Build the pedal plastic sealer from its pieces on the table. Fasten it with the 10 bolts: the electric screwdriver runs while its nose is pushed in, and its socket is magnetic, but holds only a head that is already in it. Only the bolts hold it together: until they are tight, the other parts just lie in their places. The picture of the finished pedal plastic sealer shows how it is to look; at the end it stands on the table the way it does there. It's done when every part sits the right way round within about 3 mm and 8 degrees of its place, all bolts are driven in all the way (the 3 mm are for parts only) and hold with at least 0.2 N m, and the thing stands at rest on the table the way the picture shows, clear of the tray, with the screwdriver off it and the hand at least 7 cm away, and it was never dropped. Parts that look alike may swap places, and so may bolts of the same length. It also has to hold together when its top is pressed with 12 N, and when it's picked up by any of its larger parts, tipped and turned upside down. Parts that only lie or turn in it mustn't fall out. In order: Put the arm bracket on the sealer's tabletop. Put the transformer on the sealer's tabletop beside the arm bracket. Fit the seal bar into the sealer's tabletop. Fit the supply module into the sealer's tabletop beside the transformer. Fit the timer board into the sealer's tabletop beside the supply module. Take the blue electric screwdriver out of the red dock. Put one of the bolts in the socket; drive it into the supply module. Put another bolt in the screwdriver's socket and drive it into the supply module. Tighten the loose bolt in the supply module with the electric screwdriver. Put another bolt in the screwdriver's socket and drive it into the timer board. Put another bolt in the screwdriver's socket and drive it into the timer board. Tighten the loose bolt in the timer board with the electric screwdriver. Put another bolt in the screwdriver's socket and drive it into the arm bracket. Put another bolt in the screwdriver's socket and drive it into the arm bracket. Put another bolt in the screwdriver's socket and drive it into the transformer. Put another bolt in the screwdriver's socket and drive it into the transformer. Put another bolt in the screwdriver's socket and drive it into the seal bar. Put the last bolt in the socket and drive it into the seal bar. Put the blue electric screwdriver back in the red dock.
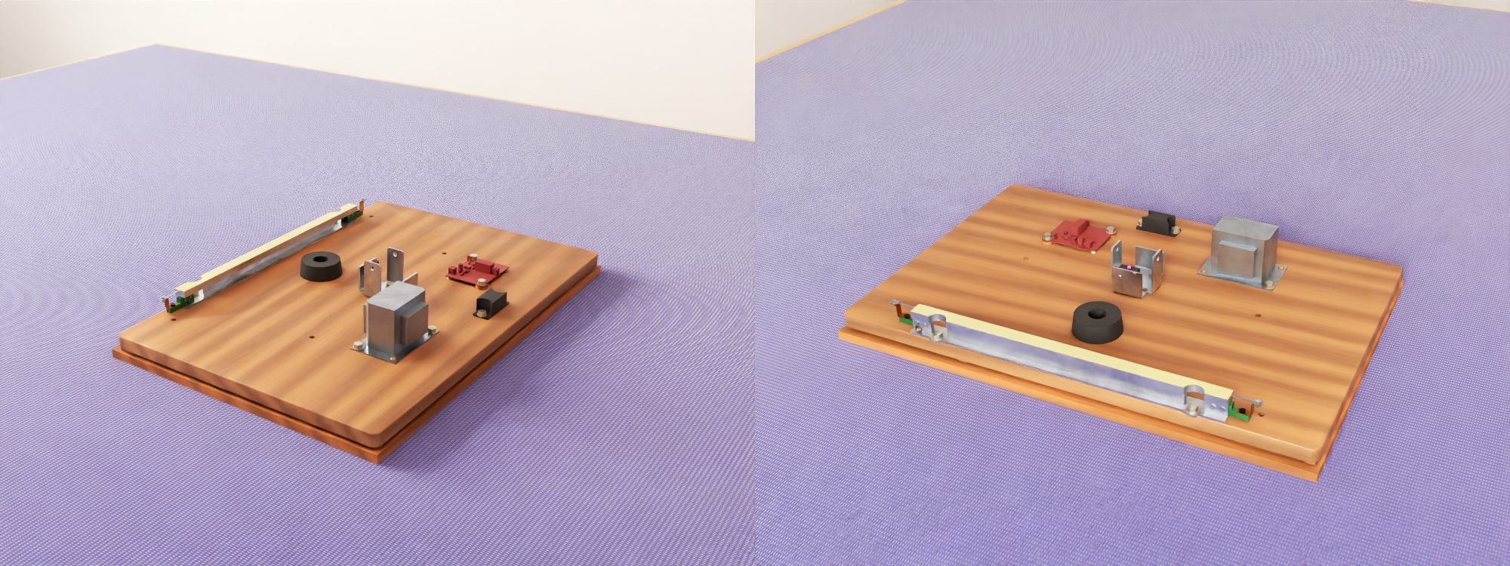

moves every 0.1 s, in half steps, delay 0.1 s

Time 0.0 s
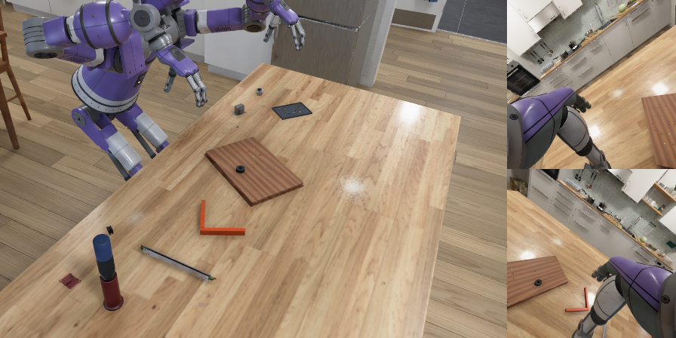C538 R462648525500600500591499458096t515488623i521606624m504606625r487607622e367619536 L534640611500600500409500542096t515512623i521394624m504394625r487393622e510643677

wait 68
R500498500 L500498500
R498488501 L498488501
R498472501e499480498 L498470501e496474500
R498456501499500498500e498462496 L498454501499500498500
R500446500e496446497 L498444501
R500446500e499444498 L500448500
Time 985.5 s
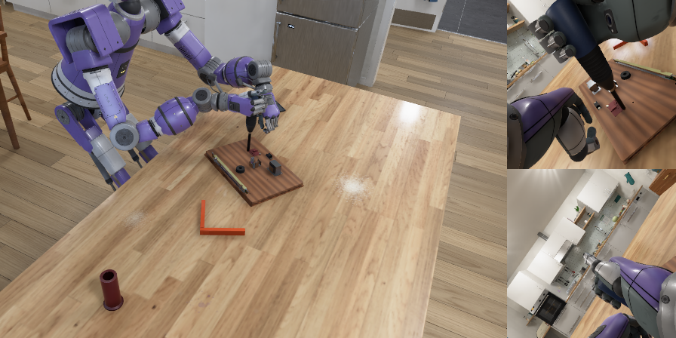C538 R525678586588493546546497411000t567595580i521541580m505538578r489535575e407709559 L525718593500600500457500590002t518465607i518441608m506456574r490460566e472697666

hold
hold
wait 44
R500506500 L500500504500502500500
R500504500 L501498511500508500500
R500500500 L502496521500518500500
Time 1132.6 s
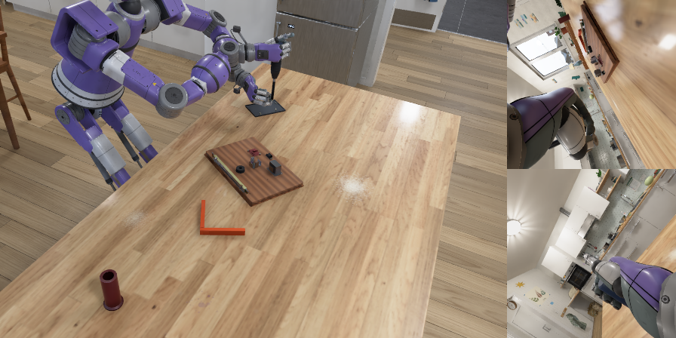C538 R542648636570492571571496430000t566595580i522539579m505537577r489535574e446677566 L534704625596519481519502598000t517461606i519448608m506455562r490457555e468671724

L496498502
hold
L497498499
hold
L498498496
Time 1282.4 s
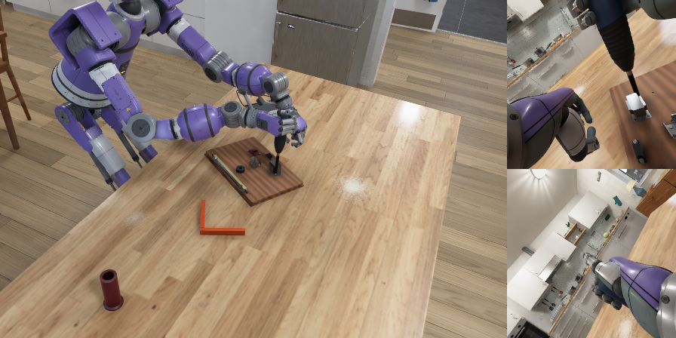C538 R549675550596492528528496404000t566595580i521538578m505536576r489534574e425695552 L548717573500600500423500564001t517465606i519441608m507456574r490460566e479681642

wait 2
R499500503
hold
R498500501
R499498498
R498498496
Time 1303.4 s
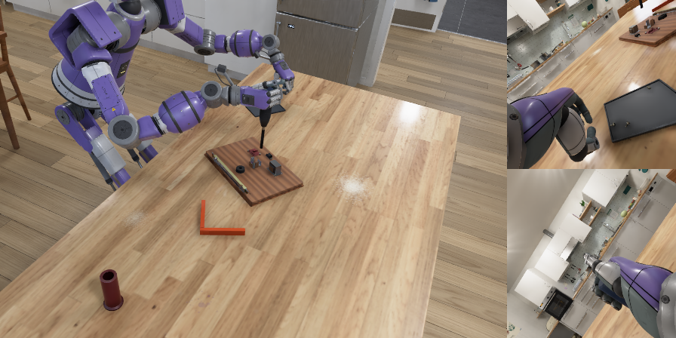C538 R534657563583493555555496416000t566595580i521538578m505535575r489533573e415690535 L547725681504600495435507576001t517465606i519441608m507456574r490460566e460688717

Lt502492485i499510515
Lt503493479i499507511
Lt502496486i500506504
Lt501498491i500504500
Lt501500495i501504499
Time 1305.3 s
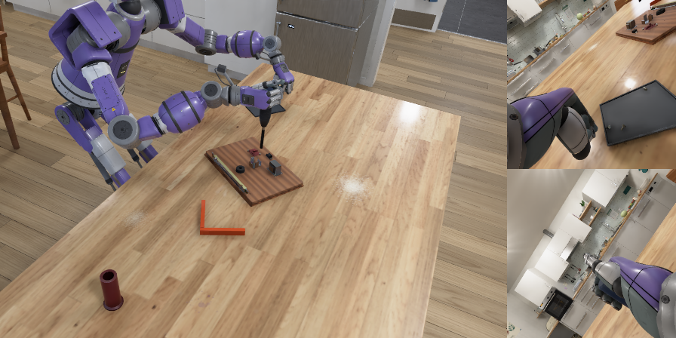C538 R534657563583493555555496416000t566595580i521538578m505535575r489533573e415690535 L546728679499600500435499576000t521456580i517453624m507456574r490460566e462689715

L497510499
L496506497
L495502494
L495500494
L496500493
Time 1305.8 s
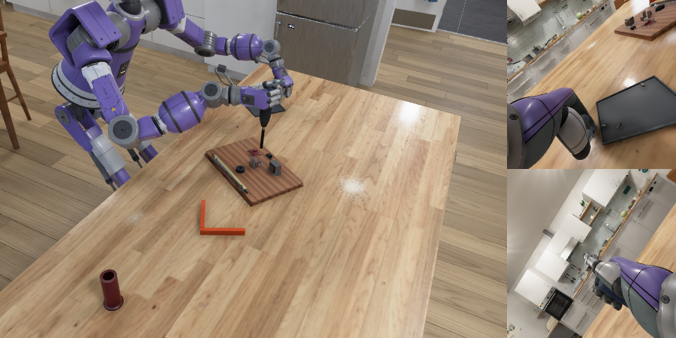C538 R534657563583493555555496416000t566595580i521538578m505535575r489533573e415690535 L545731678500600500435500576000t521456580i517453624m507456574r490460566e461689715

L496500493
L496500493
L495500494
L494500492
L495500491
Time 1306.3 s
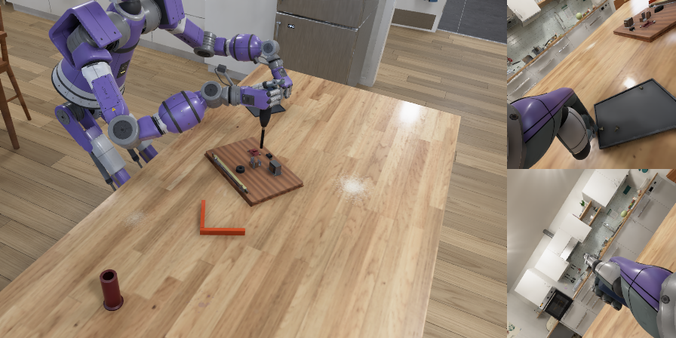C538 R534657563583493555555496416000t566595580i521538578m505535575r489533573e415690535 L544731676500600500435500576000t521456580i517453624m507456574r490460566e460690715

L496500493
L495502496
L495504496
L497504495
L495506491
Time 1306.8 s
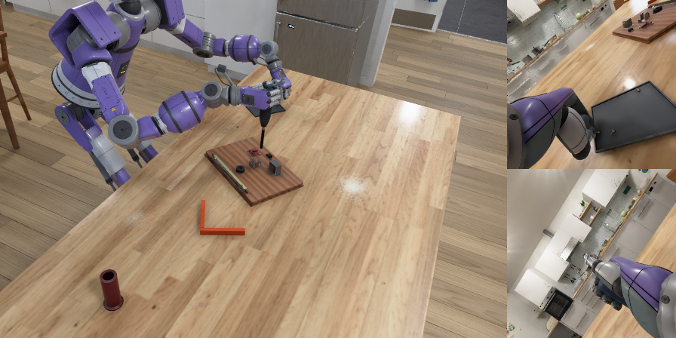C538 R534657563583493555555496416000t566595580i521538578m505535575r489533573e415690535 L543731675500600500435500576000t521456580i517453624m507456574r490460566e460691715

L493506490
L495500494
L496494497
L500482500
L502468499
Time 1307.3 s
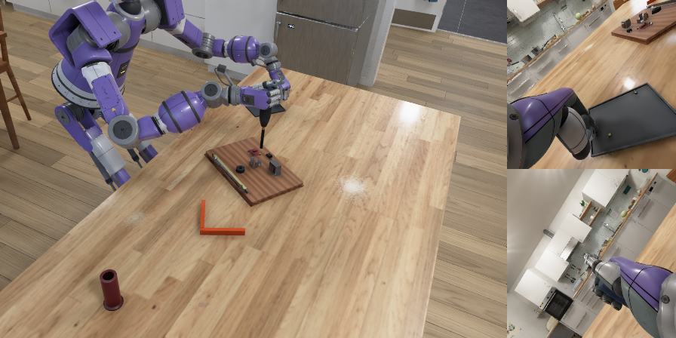C538 R534657563583493555555496416000t566595580i521538578m505535575r489533573e415690535 L542731673500600500435500576000t521456580i517453624m507456574r490460566e459691715

L512454480
L521450458
L524450445
L521456449
L513470469
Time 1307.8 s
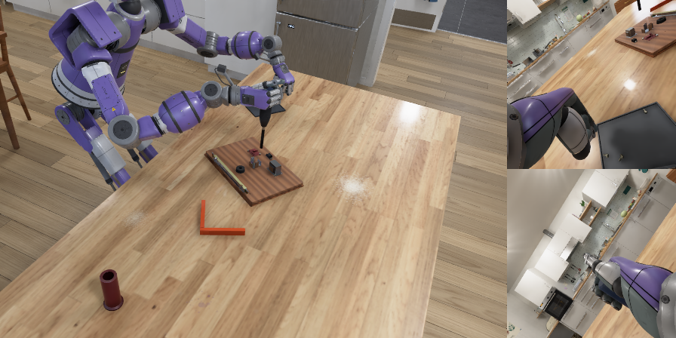C538 R534657563583493555555496416000t566595580i521538578m505535575r489533573e415690535 L546720665500600500435499576000t521456580i517453624m507456574r490460566e467688710

hold
hold
L500500500
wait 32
Lt500500501i500498501
Lt500499509i499488503
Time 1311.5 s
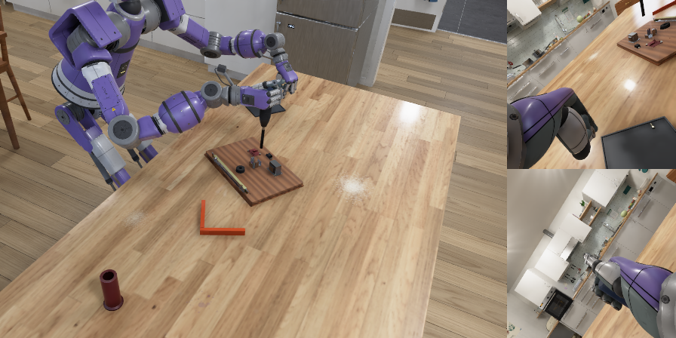C538 R534657563583493555555496416000t566595580i521538578m505535575r489533573e415690535 L547717662500600500435500576000t521456580i517453624m507456574r490460566e468687709

Lt497511532i497468504
Lt495537543i498458502
Lt494555531i499455496
Lt497545512
hold
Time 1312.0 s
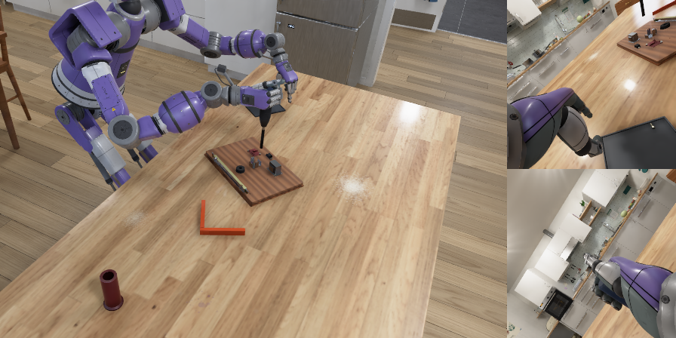C538 R534657563583493555555496416000t566595580i521538578m505535575r489533573e415690535 L547717662500600500435500576053t515498626i515404626m507456574r490460566e468687709

Lt500508498
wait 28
Lt500499500i500499500
Lt501486502i499510503
Lt503458492i500531504
Lt505448469i501544502
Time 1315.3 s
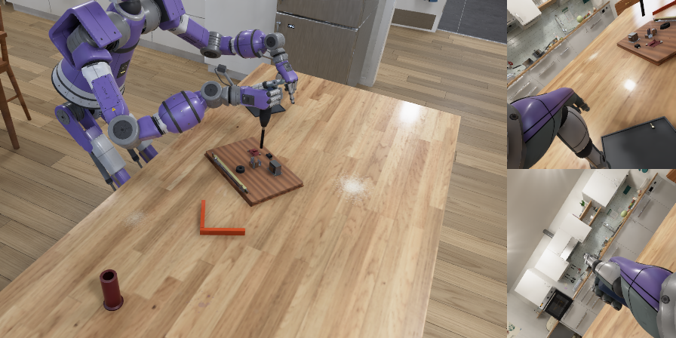C538 R534657563583493555555496416000t566595580i521538578m505535575r489533573e415690535 L547717662500600500435500576058t516503625i514403626m507456574r490460566e468687709

Lt505461458i503541498
Li502525496
Li501511497
Lt500499495i500504499
Lt500500497
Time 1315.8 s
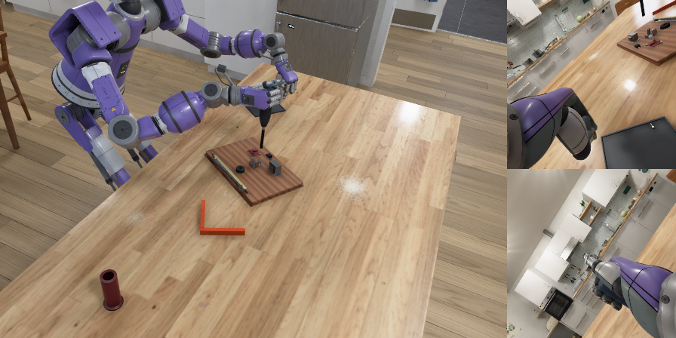C538 R534657563583493555555496416000t566595580i521538578m505535575r489533573e415690535 L547717662500600500435500576000t521456583i517451625m507456574r490460566e468687709

hold
hold
Lt500500499
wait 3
L498504510
L495512534
L493522562
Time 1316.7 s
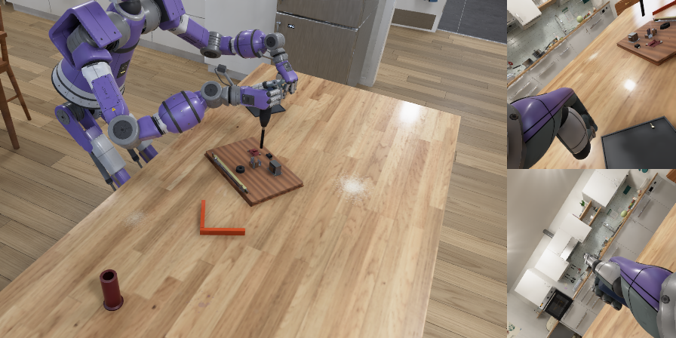C538 R534657563583493555555496416000t566595580i521538578m505535575r489533573e415690535 L547718663500600500435500576000t521456580i517452625m507456574r490460566e467687711

L492530581
L492536576
L495542547
L497540517
L497534504
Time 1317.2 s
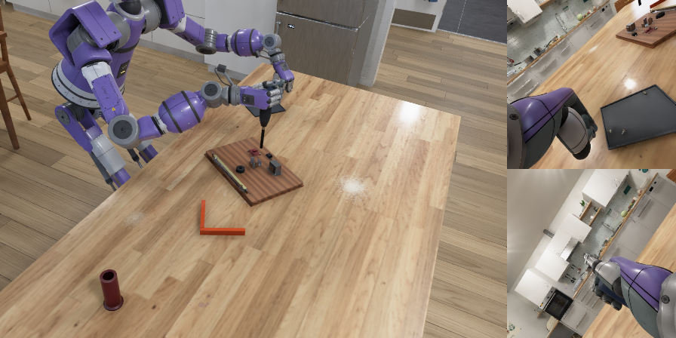C538 R534657564583493555555496416000t566595580i521538578m505535575r489533573e415689535 L545726679500600500435500576000t521456580i517452625m507456574r490460566e461688716

L497522499
L499512498
L498506496
L497502495
L494500492
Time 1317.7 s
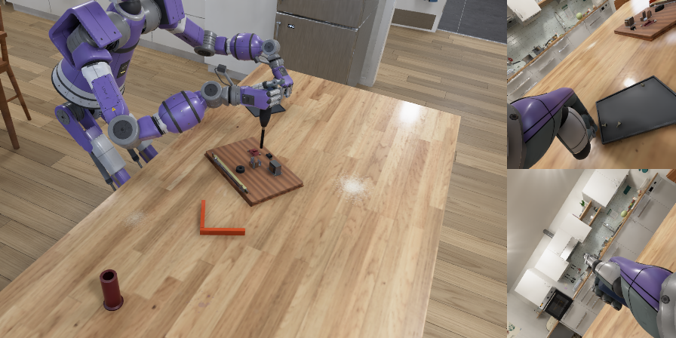C538 R534657563583493555555496416000t566595580i521538578m505535575r489533573e415690535 L545731678500600500435500576000t521456580i517452625m507456574r490460566e461689716

L494500492
L496500493
L496500493
L495500491
L493500490i500501500
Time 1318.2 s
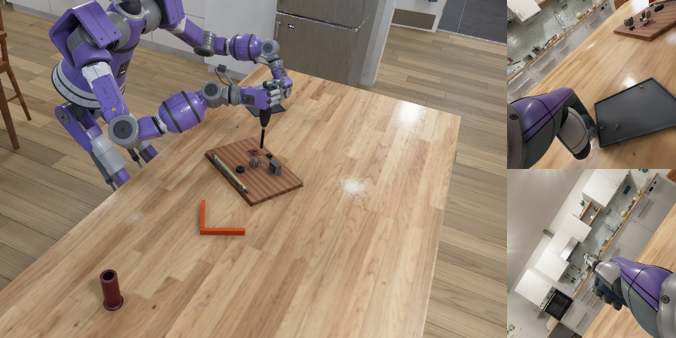C538 R534657564583493555555496416000t566595580i521538578m505535575r489533573e415690535 L544731677500600501435500576000t521456580i517451625m507456574r490460566e460689716

L492500488
L491500487
L491502487i500503499
L491506487
L489508488i501504499
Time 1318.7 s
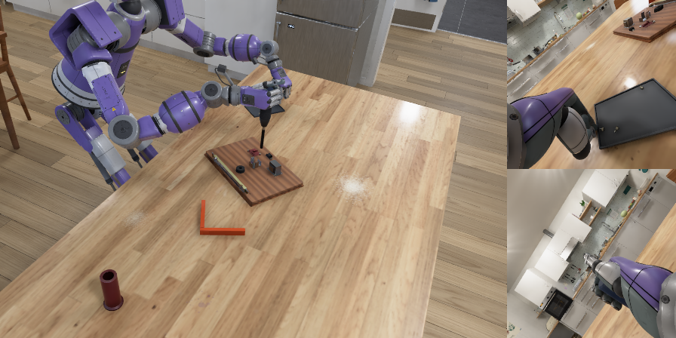C538 R534657564583493555555496416000t566595580i521538578m505535575r489533573e415690535 L544731675500600501435500576000t521456580i517450625m507456574r490460566e460690715

L486508487
L486506485
L487502488i501504499
L491494491
L492480493498502501500
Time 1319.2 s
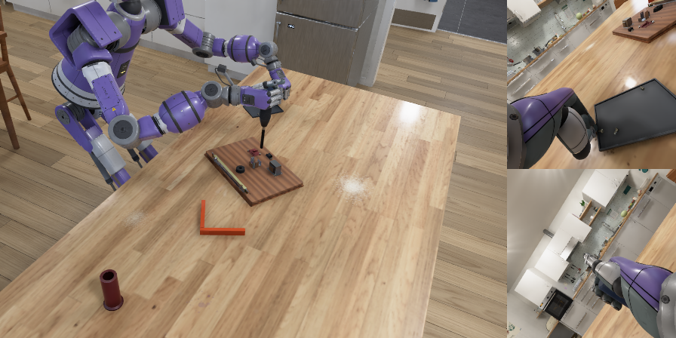C538 R534657564583493555555496416000t566595580i521538578m505535575r489533573e415690535 L542731674500600501435500576000t521456580i517451625m507456574r490460566e459691716

L498464487
L513452473i500501500
L525448456i499498501
L527452448
L522462455
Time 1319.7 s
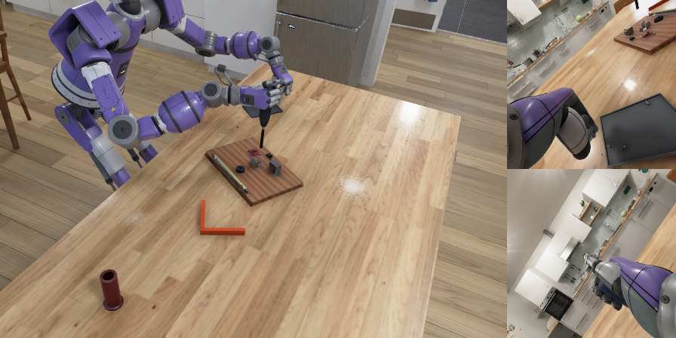C538 R534657563583493555555496416000t566595580i521538578m505535575r489533573e415690535 L545721667500600500435500576000t521456580i517453624m507456574r490460566e465688712

L511478474
L503494492
hold
hold
hold
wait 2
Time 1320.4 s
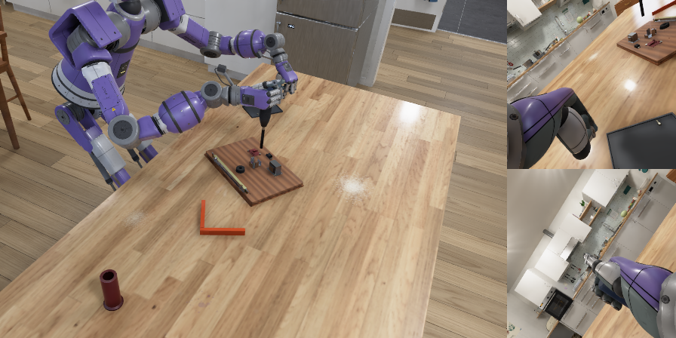C538 R534657563583493555555496416000t566595580i521538578m505535575r489533573e415690535 L547717662500600500435500576000t521456580i517452624m507456574r490460566e468687710

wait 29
Li500499500
Lt500500508i499491502
Lt498509529i498472504
Lt496533542i498455502
Lt495551533i499453497
Lt496545515i500469495
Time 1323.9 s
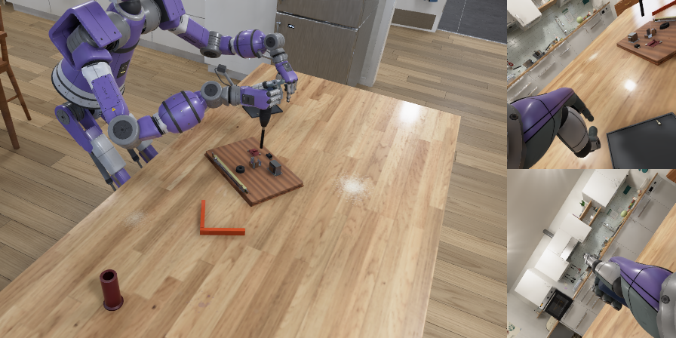C538 R534657563583493555555496416000t566595580i521538578m505535575r489533573e415690535 L547717662500600500435500576036t517484622i515409627m507456574r490460566e468687710

Lt498528501
hold
Lt500504499
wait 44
Lt500499501i500506502
L495498498500494500500t500493502i500513502e495508496
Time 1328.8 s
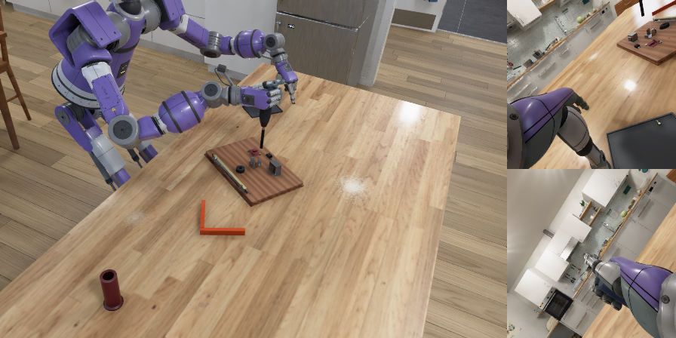C538 R534657563583493555555496416000t566595580i521538578m505535575r489533573e415690535 L547717662500600500435500576071t515512623i515396624m507456574r490460566e468687710

L491494496500486500500t500489501i500517497
L480492492500476500500t500486500i500512495
L473490491500464500500t500489497i500509488
L464488487500452500500t500491492i501510485
L460484484500444500500t500489485i501511488
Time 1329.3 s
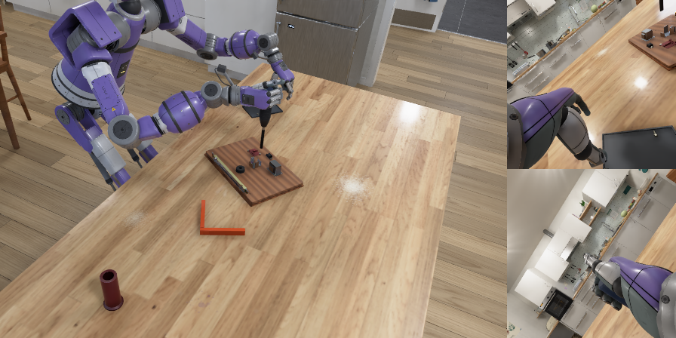C538 R534657564583493555555496416000t566595580i521538578m505535575r489533573e415689535 L542715660500600500418500557041t516494622i515419613m507456574r490460566e463691711

L458488483500440500500t500490485i501510494
L458494483500438500500t501489490i501510499
L456506484501436497500t501489495i501512500
L453518483501436497500t501490498i501512500
L452532484503438496500t501490499i501505500
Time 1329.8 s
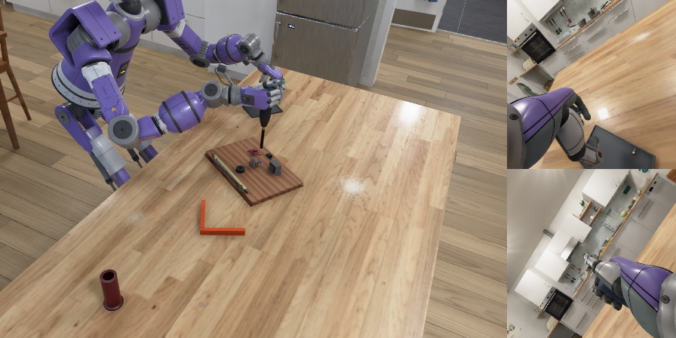C538 R534657563583493555555496416000t566595580i521538578m505535575r489533573e415690535 L531715656502600500400502506015t517477606i518437608m507456574r490460566e456700705

L454538485502440495500i501504500
L460540484502444495500t500494500i500502500
L464538482503452496500i500501500
L473530487502464499500t500502500i500504499m500500499r500500499
L481520494502476499500t501500499i501505498m500500497r500500497
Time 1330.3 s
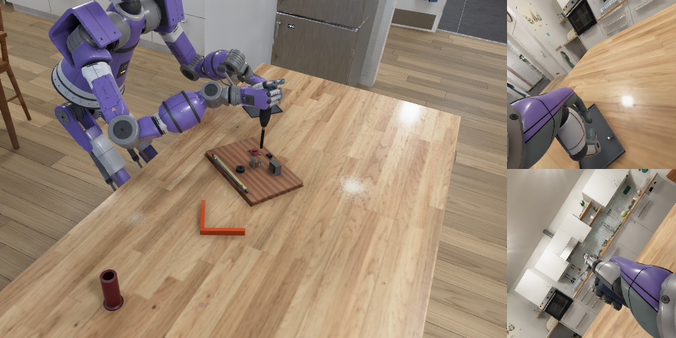C538 R534657563583493555555496416000t566595580i521538578m505535575r489533573e415689535 L521724652506600503408506461005t517469606i518441608m507456574r490460566e449709693

L488512499502488499500t501499499i501505498
Lt500497499m500500497r500500497
L500500500500500500500m500500497r500500497
Lt499501501i499496502m499500503r500500502
Lt500498501m499500502r500500504
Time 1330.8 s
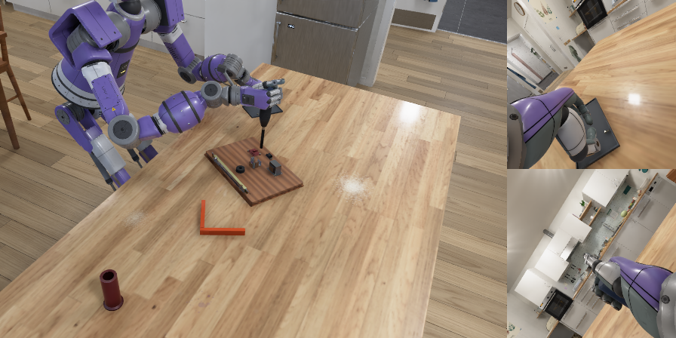C538 R534657563583493555555496416000t566595580i521538578m505535575r489533573e415689535 L520725652506600503410507456002t518467605i519445606m507456570r490460562e448710691

Lt500498501
Lm500500502r500500502
hold
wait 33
L501506497
L504518494
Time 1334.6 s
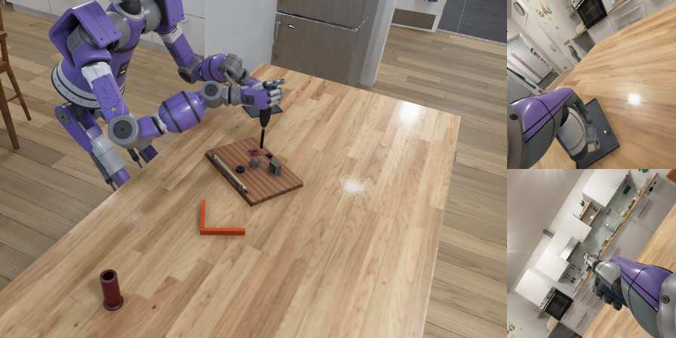C538 R534657563583493555555496416000t566595580i521538578m505535575r489533573e415689535 L520726652506600503410507456001t518465606i518441608m506457574r490460566e448710691

L503532489
L504540487
L503540489
L504530494
L501520497
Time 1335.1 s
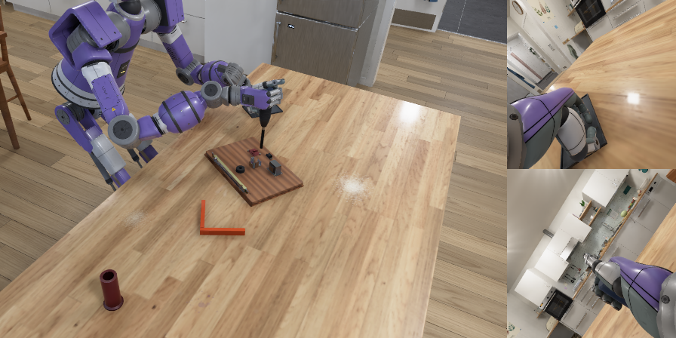C538 R534657563583493555555496416000t566595580i521538578m505535575r489533573e415689535 L521734650506600504410507456001t518465606i518441608m506457574r490460566e446711690

L500510500
L500504500
L500502500
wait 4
Lt500500501
hold
Lt500498501i500503500
Lt500496500i501505500
Li501505500
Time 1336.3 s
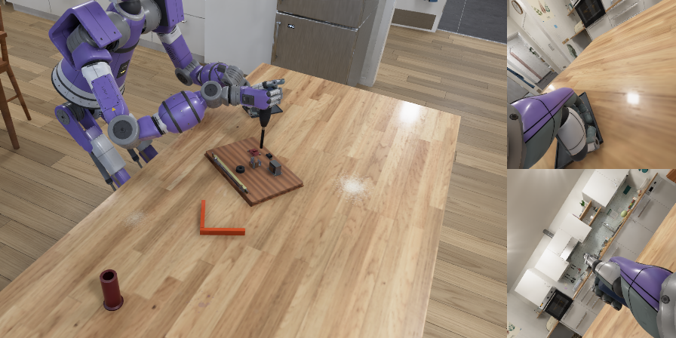C538 R534657563583493555555496416000t566595580i521538578m505535575r489533573e415689535 L521736649506600503410507456000t517463607i518443608m506457574r490460566e445711689

Lt500497500i501505500
Li500504500
Lt500497500
Lt500496499
L500502500t500498498i500502498
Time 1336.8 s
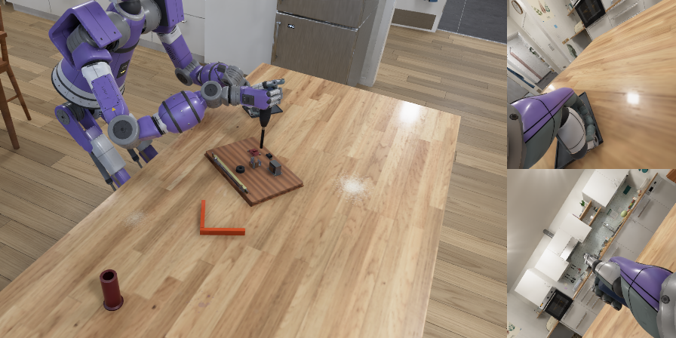C538 R534657563583493555555496416000t566595580i521538578m505535575r489533573e415689535 L521736649506600503410507456000t517461607i519448609m506457574r490460566e445711689

L500504500t501497497i501505497m500500498r500499498
Lt501496497i501506496m500500497r500500497
Lm500500497r500500497
Li501505497m500500497r500500497
L500502500m500500497r500500497
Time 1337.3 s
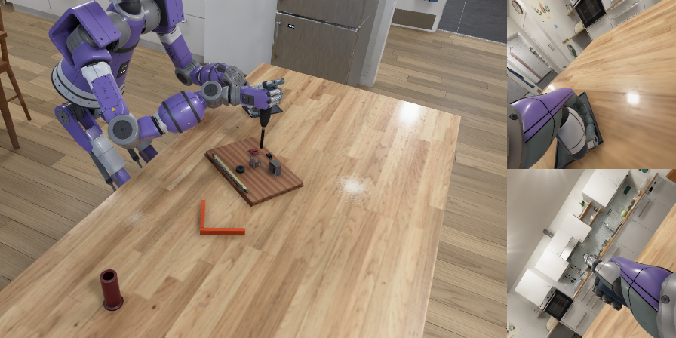C538 R534657563583493555555496416000t566595580i521538578m505535575r489533573e415689535 L521736649506600503410507456000t517461606i519448608m506456571r490460562e445711689

Lm500500497r500500497e474516466
Lm500500497r500500497
Lm500500497r500499497
Lm500500497
Lm500500497r500499498
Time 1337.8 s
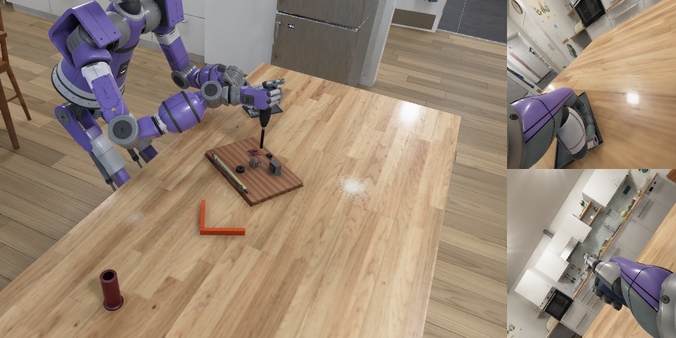C538 R534657563583493555555496416000t566595580i521538578m505535575r489533573e415689535 L521736649506600503410507456000t517461606i519448608m506456566r490459558e442713685

Lr500499498
Lm500499498r500499499
Lr500498499
Lm500499499
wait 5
R501498506 L500500500
R503494514498498501500 L498496501
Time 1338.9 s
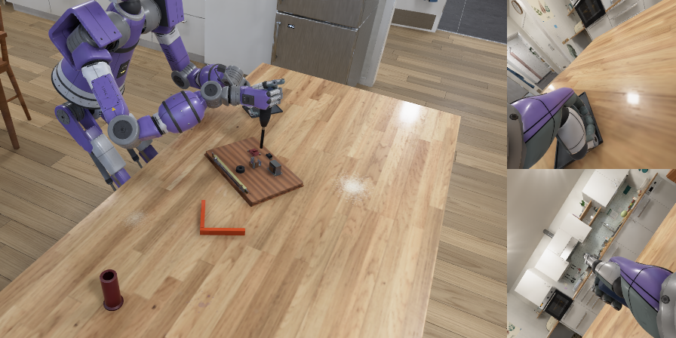C538 R534657564583493555555496416000t566595580i521538578m505535575r489533573e416690535 L521736649506600503410507456000t517461606i519448608m506455563r490456555e442713685

R503492528498496501500e511496503 L498490501500502500500
R503490541 L500480500501504502500
R504486556500496500500e523498518 L502476499503512505500
R508482568500494500500 L502474499506520508500
R507480575498492501500 L502478499508528512500
